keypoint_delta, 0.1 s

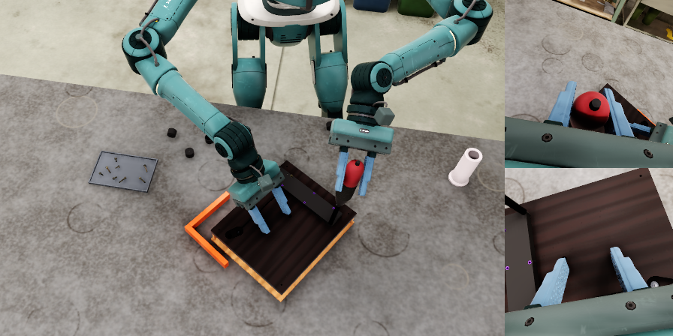R 53 1004 514, 42 80 -43, -71 0 -70, 56. L 189 831 491, -18 54 -82, -98 -9 16, 34. Base. Camera 1830, 0 84 54, 100 0 0

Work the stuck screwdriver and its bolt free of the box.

R497516498494506505493505506 L497502503526503496479498504
